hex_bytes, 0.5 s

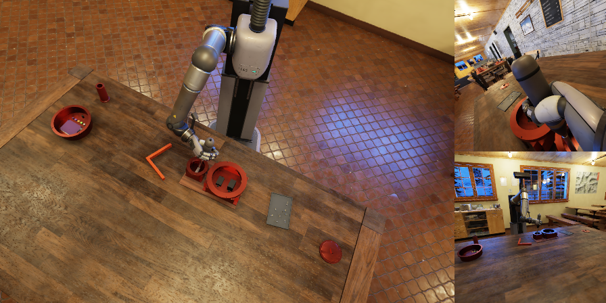R 55 996 601, 94 35 3, 1 6 -100, 0, tips 14 42 100, 18 48 105, 3 46 104, -10 46 101. Base. Camera 1168, 9 85 52, 100 -10 0

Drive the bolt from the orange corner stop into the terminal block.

7F17D870C7FD9807BEFFF800800800800800800800800800800800800800800800
